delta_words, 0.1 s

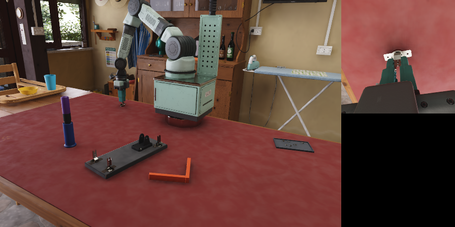R -291 436 1502, 0 100 -1, -42 -1 -91, 12. Camera 1240, 1 33 94, 100 -2 0

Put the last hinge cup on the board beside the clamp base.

R up 8 near 1 close 12
